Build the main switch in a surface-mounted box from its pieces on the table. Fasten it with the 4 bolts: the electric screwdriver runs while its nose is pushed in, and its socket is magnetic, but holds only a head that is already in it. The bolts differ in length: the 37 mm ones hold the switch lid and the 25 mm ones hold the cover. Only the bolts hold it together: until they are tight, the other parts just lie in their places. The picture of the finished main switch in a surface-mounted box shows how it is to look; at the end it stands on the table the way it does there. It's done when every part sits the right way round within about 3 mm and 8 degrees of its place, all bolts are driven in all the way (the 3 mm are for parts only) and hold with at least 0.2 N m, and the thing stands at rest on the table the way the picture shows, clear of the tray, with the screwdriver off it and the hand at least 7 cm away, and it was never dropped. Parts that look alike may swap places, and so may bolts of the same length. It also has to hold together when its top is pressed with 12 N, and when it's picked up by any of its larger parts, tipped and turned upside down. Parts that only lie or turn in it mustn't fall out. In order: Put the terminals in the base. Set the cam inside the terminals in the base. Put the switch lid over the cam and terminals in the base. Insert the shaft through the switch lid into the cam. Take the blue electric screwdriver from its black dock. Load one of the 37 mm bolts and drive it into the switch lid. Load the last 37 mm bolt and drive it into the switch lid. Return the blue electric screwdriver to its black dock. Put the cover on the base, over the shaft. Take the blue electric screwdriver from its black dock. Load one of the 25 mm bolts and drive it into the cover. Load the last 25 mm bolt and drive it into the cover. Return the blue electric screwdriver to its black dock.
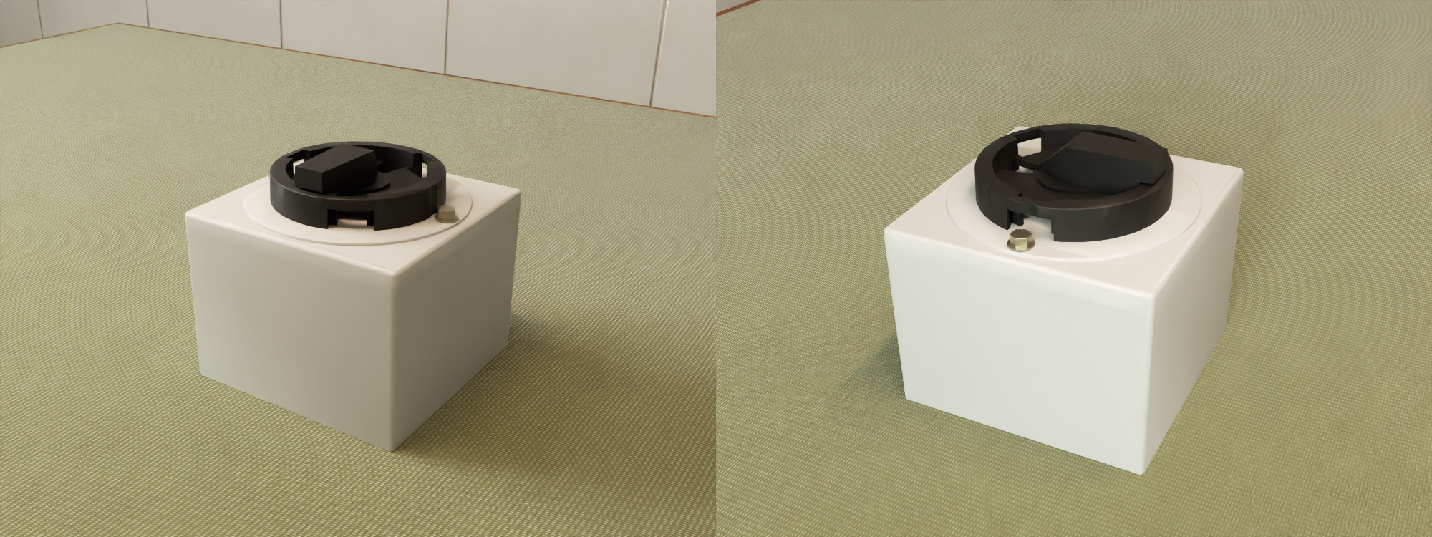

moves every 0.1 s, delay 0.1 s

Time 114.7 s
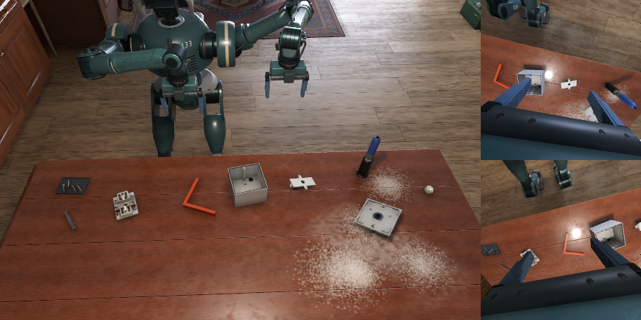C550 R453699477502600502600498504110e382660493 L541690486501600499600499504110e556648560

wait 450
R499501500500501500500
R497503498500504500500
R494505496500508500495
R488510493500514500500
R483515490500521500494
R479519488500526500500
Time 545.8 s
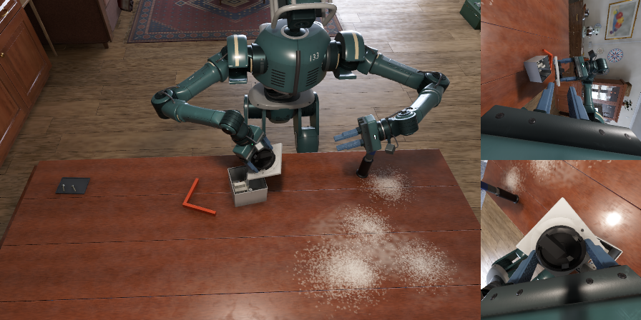C550 R521728447544590501447527420088e437696486 L579702444407535494465410526027e676693505

R475514501494483524500
R477514501496484522500
R484517502498489516500
R491519501499493510500e503500497
R496517501
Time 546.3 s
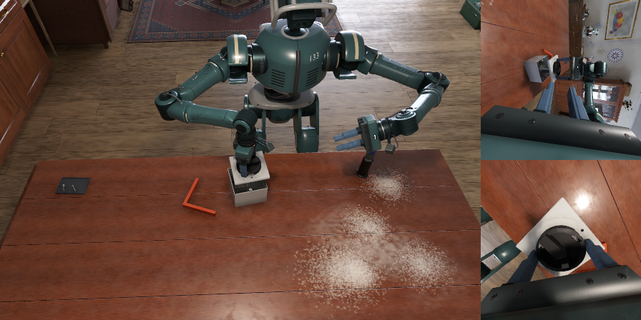C550 R508737447505600498468499405088e441694481 L579702444406535494465410526027e676693505

R499511500
R500505500500500500500
hold
hold
hold
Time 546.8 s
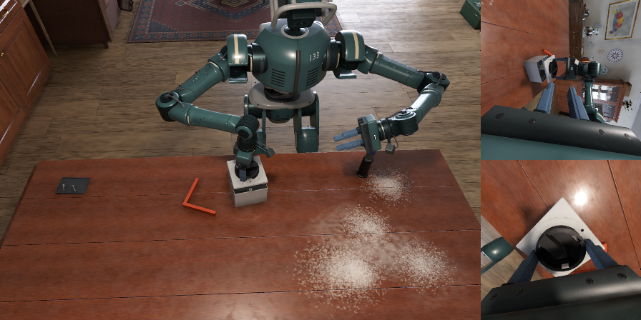C550 R507742447501600497471498404088e441695481 L579702444406535494465410526027e676693505

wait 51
R501501501
R502503502
R503504502
R502503502
R500503501
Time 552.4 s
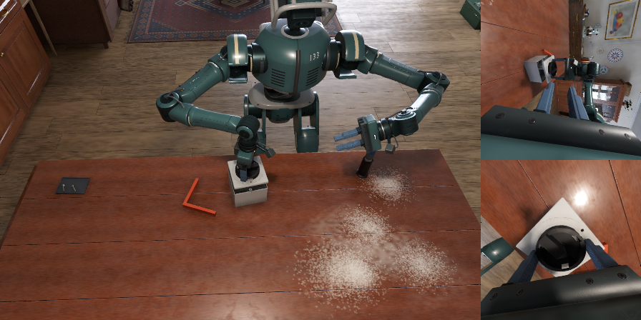C550 R508744448501600497471498404088e442695480 L579702444407535494465410526027e676693505

R499502500
R500501500
hold
hold
R500500500
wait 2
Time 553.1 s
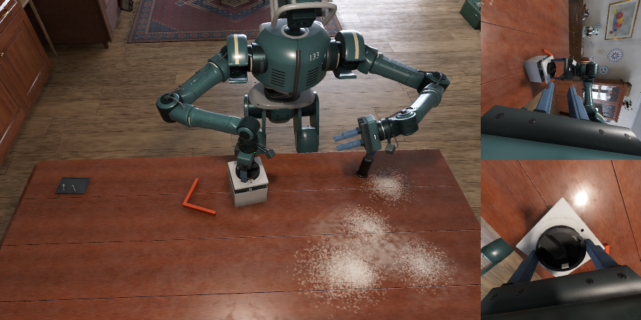C550 R508745448501600497471498404088e441696481 L579702444407535494465410526027e676693505

hold
R500499500
hold
R500501500
R500504500
R500505500
R499505500
R499505500
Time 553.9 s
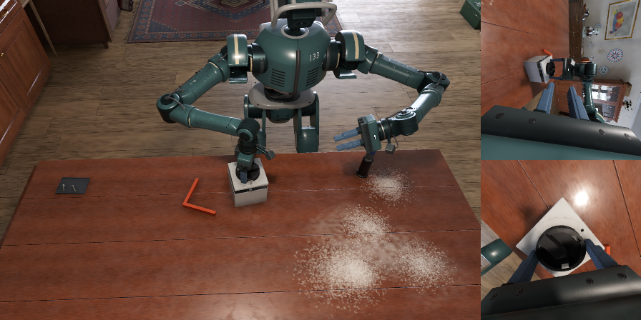C550 R508747448501600497471498404088e441697481 L579702444407535494465410526027e676693505

R499505500
R500505500
R500505500
R500505500
R500504499
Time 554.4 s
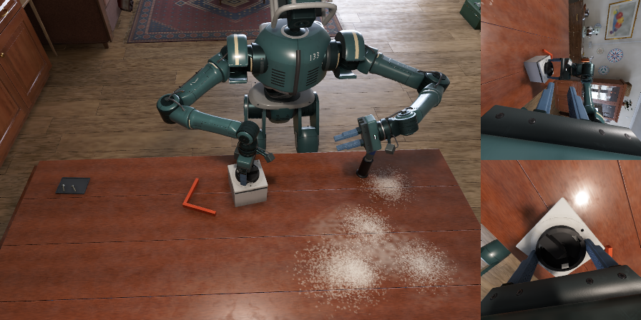C550 R508750448501600497471498404088e441698481 L579702444407535494465410526027e676693505

R500503499
R500502500
R500501502
R499500502
R498500501
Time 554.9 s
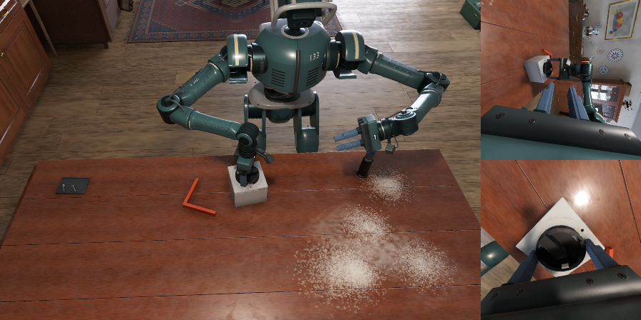C550 R508751448501600497470497405088e441699481 L579702444406535494465410526027e676693505

R498500500
R498500499
R499500498
R500500498
R501500498
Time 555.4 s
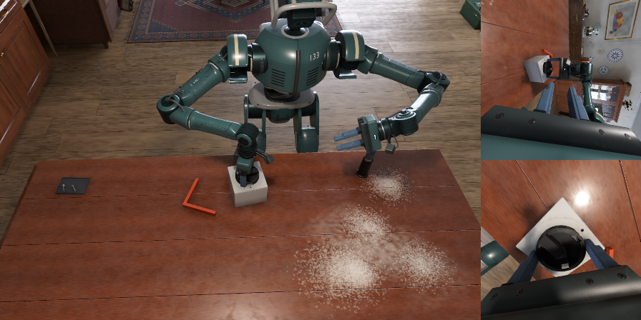C550 R508751447501600498471498404088e441699482 L579702444406535494465410526027e676693505

R501500499
R502500500
R502500501
R501500502
R500500502
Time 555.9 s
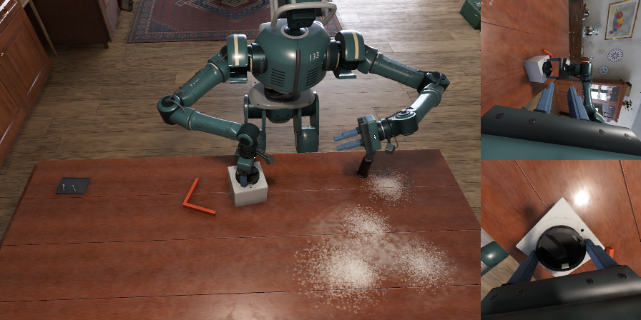C550 R508752447501600497470497405088e442699481 L579702444407535494465410526027e676693505

R499500502
R498500501
hold
R499501500
R500501499
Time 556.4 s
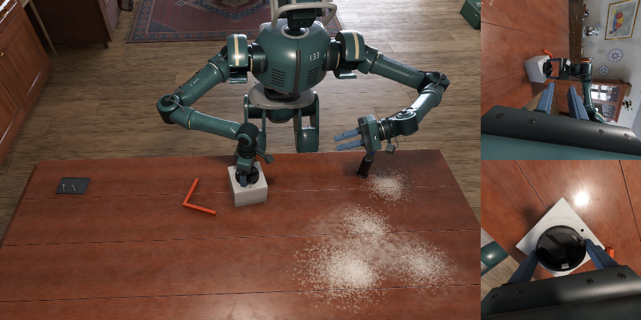C550 R508752448501600497471497404088e441699482 L579702444406535494465410526027e676693505

R500502500
R500502500
hold
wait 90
R500502500500500500514 L502501501500500498504
R500502500500500500511 L506502503500500495500
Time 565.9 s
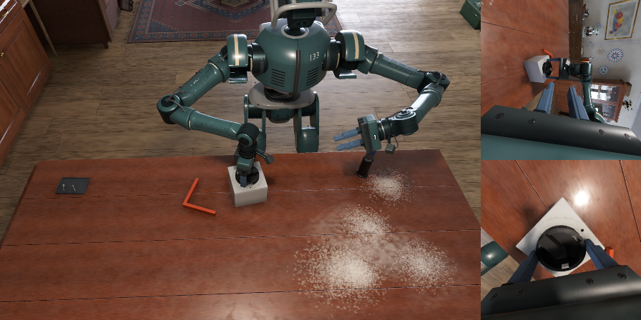C550 R508752448501600497471497404088e441699482 L579702444407535494464410526027e676693505

R500500500 L514503508499501489500
R500493500 L523505513499501482500
R500485499 L531506518499502476505
R500478499 L537507521499503472500
R500477499 L540508522499503469504
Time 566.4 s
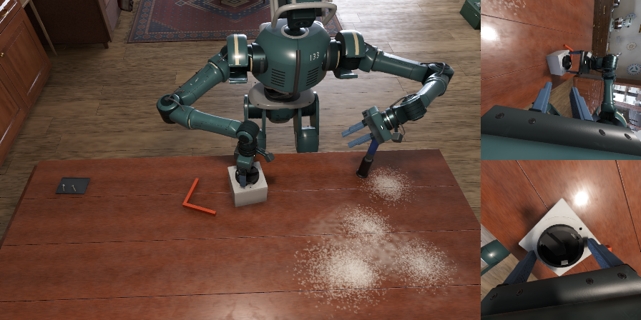C550 R508748447501600497471497404099e441698481 L591704451422562496439426529036e679686509

R500482501 L542508522499504468500
R500490500 L543507522500504468505
R500496500 L543506523501505468500
L542507523501505469504e500488504
Re500498499 L540509522501504471500
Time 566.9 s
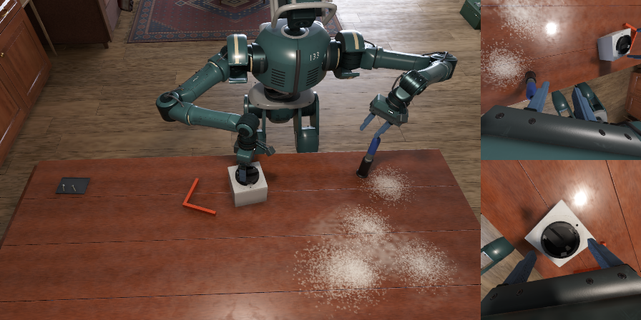C550 R508741447501600497471497404099e441695481 L614708463469595499411472535048e681679514

L532514517502503477500
R500500500 L521521511502503485500
L510522506501502492500
L503517502
L500511500500500499504
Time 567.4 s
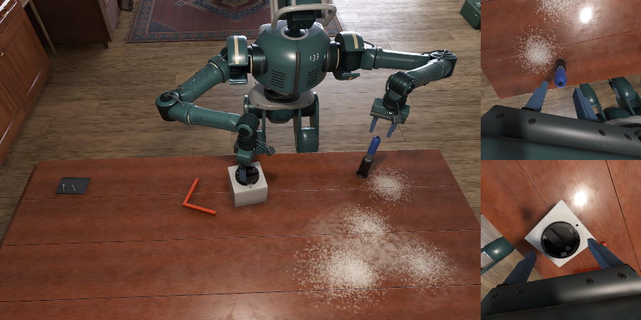C550 R508741447501600497471497404099e441694480 L626717470500600502408499538049e681678516

hold
L500501500
L500500500500500500497
hold
hold
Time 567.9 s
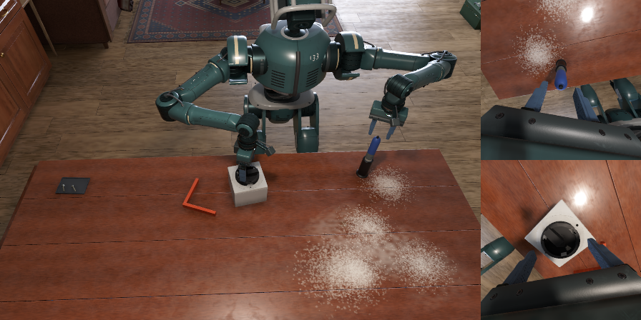C550 R508741447501600497471497404099e441694480 L626719470500600502408500538050e681679516

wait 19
L500501500
L500505501
L500511501
L500515500
L500517500
L500517500
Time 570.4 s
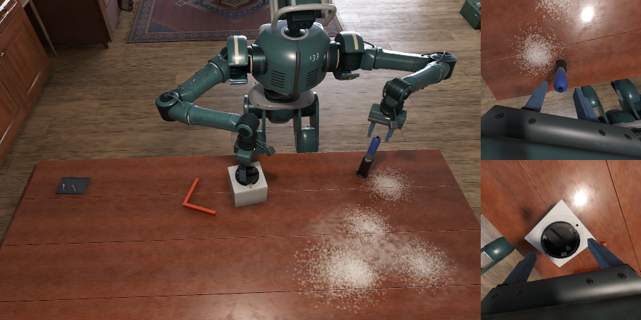C550 R508741447501600497471497404099e441694480 L626724470500600502408499538050e682681517

L500517500
L500518500
L500518500e501501502
L500518500
L500516500
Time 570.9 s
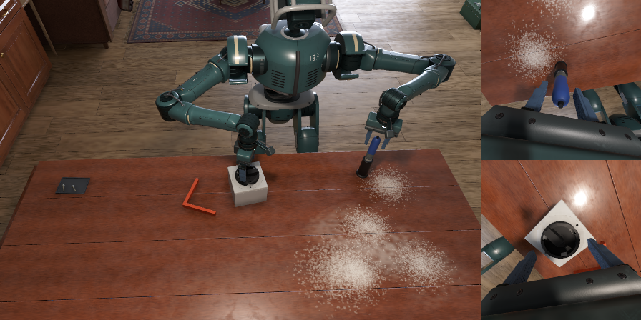C550 R508741447501600497471497404099e441694480 L626734470500600502408499538050e682683518

L500514500
L500510500
L500505500
hold
hold
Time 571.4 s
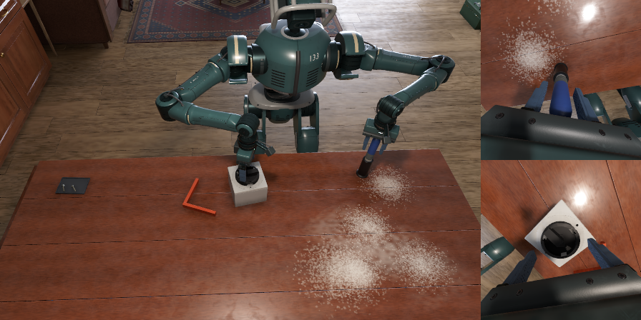C550 R508741447501600497471497404099e441694480 L626740470500600502408499538050e682684518

L500500500500500500460
L500500500500500500460
L500500500500500500460
L500500500500500500460
hold
hold
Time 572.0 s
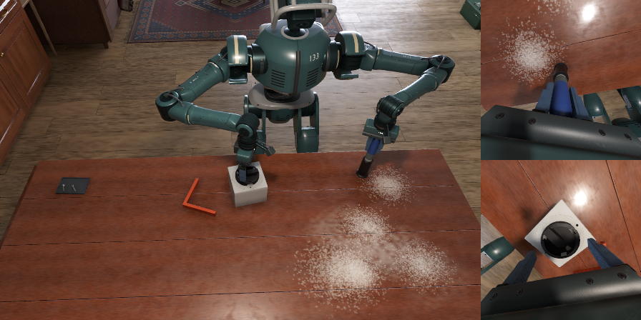C550 R508741447501600497471497404099e441694480 L626740470500600502408499538029e682684518

hold
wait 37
R500498500 L500497500
R500495500 L500492500
R500489500 L500482500
R500485500 L499472500
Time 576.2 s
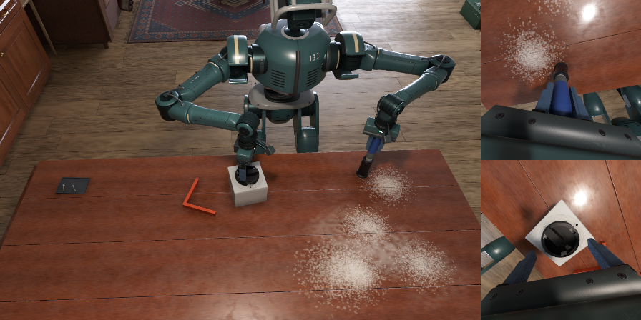C550 R508740447501600497471497404099e441694480 L626738470500600502408499538029e682684518

R500486500 L500465500
R500490501 L500464500
R500494500 L500463500
L500463500
L500464499
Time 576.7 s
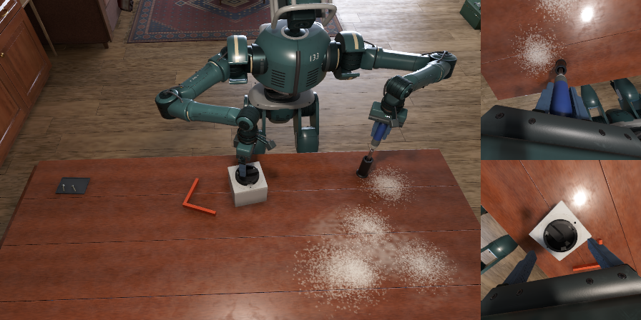C550 R508734447501600497471497404099e442691480 L626719470500600502408499538029e682680517

L500467499e497487496
L500475500
L500483500
L500491500
hold
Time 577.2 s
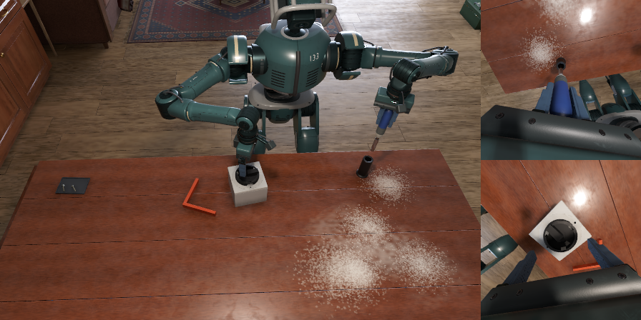C550 R508734447501600497471497404099e442692480 L626705470500600502408499538029e680674515

hold
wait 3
B500499500
L500499500 B500497500
B500495500
B500493500
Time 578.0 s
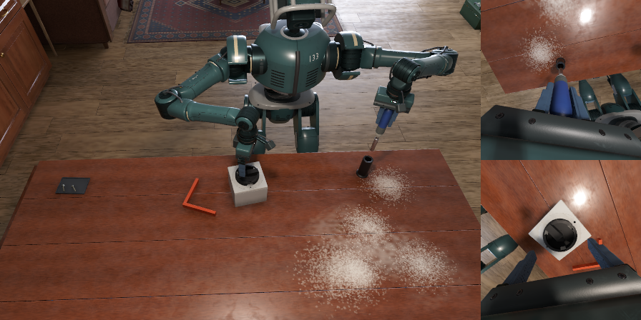C550 R507734447501600497471497404099e441692480 L625705470500600502408499538029e679674514

B500490500
B501488500
B501486500
R500500500 B500484500
B500482500
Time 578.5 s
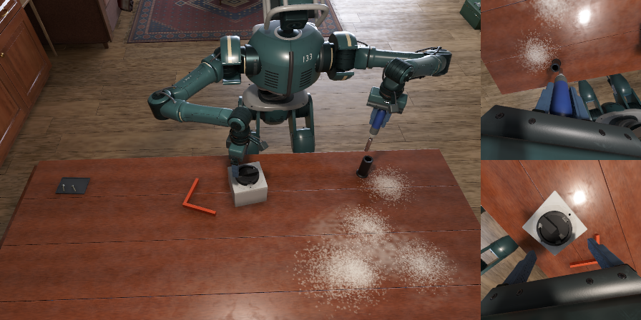C550 R501734447501600497471497404099e435692479 L619705469500600502408499538029e674674514

B501480500
B501478500
B501476500
B501475500
B501473500
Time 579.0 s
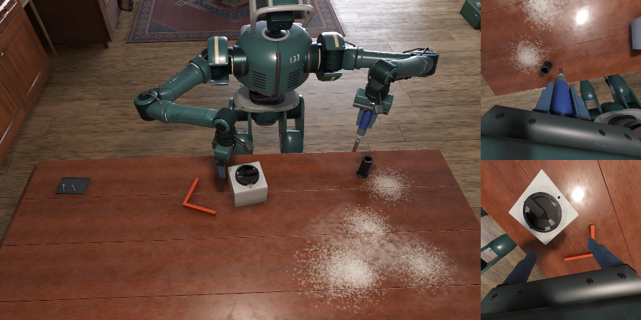C550 R489734446501600497471497404099e424692478 L607705468500600502408499538029e662674513

B500471500
B500469500
B501468500
B501467500
B501466500
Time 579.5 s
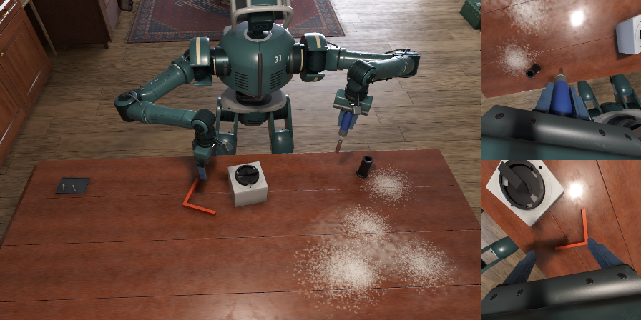C550 R472734444501600497471497404099e408691477 L590705467500600502408499538029e646674511

B501465499
B501464499
B501463500
B501462500
B501461500
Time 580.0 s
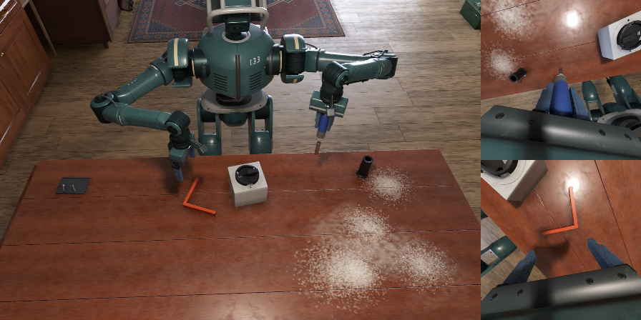C550 R452734442501600497471497404099e388692475 L570705465500600502408499538029e627674510

B502461500
B502461500
B501461500
B501460500
B501460500
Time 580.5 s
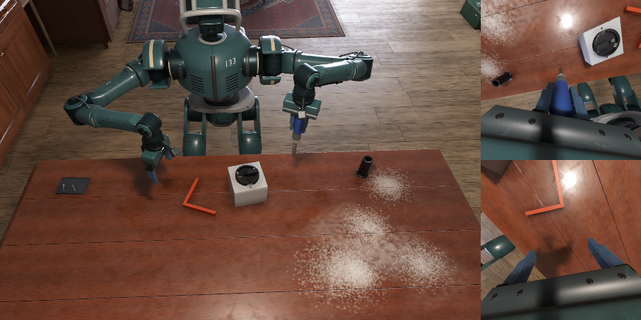C550 R430734440501600497470497404099e366692473 L549705463500600502408499538029e605674507

B501461500
B501461500
B501461500
B501461500
B501462500
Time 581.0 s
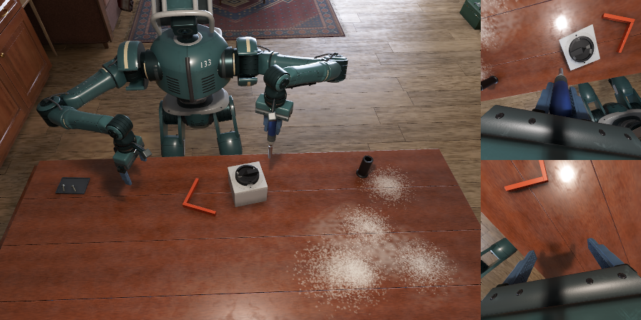C550 R408734438501600497470497404099e344692471 L527705461500600502408499538029e583674506

B501463500
B501465500
B501465500
B501466500
B501467500
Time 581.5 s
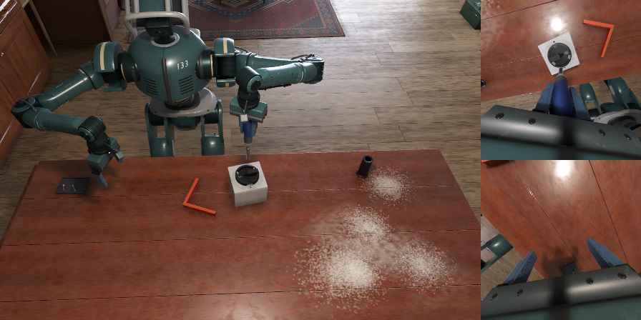C550 R388734437501600497470497404099e324692469 L507705459500600502408499538029e563674504

B501469499
B501470499
B501471500
B501472501
B501474500
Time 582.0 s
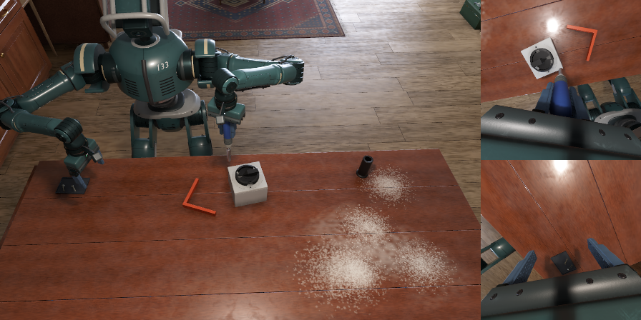C550 R371734435501600497470497405099e307692468 L490705457500600502408499538029e545674502

B501477500
B501479500
B500480500
B500482500
B500484500
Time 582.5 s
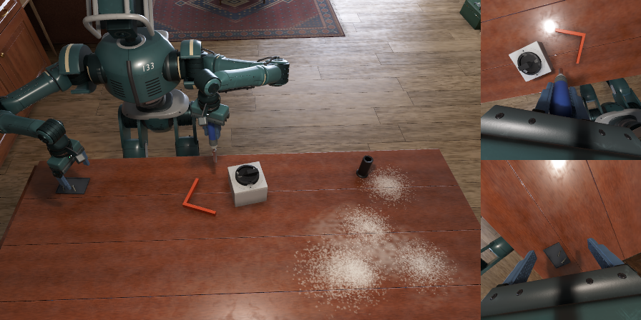C550 R359734434501600497470497405099e294692467 L478705456500600502408499538029e533674501

B501486500
B501488500
B500491500
B500493500
B500495500
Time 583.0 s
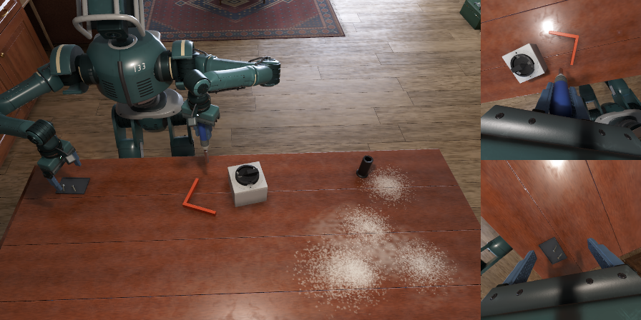C550 R352734433501600497470497405099e287692466 L471705456500600502408499538029e525674500

B500497500
hold
hold
hold
hold
